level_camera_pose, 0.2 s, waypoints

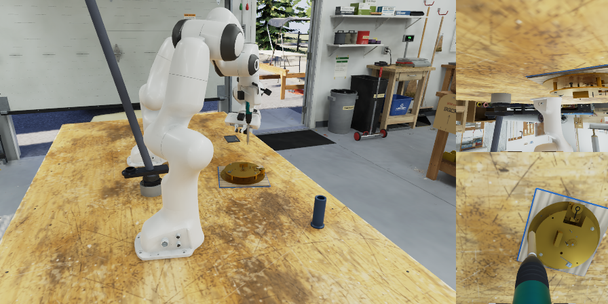R 100 351 1451, 3 100 2, 32 1 -95, 29. L 62 527 1661, -33 57 -75, 91 -1 -41, 13. Camera 654, 0 37 93, 100 0 0
R525588613503600502532501405029 L515632665467557425591499459013

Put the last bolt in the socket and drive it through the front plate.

R529594605503600501531500405001 L515635677460576449578500438013
